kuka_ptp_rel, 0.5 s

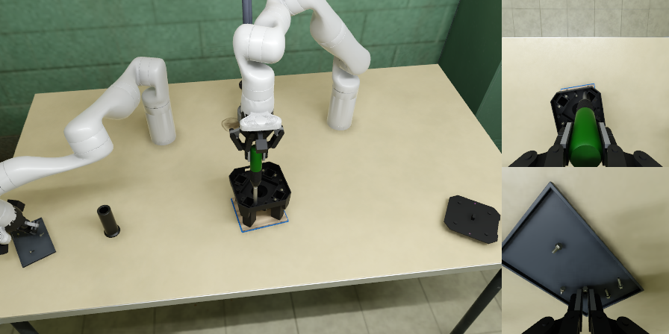R joints -16 77 71 59 128 -93 -124, 451 -715 32, -34 9 -93, -25 -97 0, 6. L joints 58 42 49 49 -31 98 -23, 503 -43 326, 0 -2 -100, -1 -100 2, 31. Camera 1292 -143 1121, -68 7 -73, 12 99 -1

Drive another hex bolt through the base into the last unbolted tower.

R: PTP_REL {A1 1.04, A2 -0.35, A3 0.11, A4 2.12, A5 0.11, A6 0.72, A7 0.77}
R: GRIP(3.8)
L: PTP_REL {A1 -0.10, A2 -0.02, A3 -0.03, A4 -0.35, A5 0.00, A6 0.30, A7 -0.10}
L: GRIP(20.9)
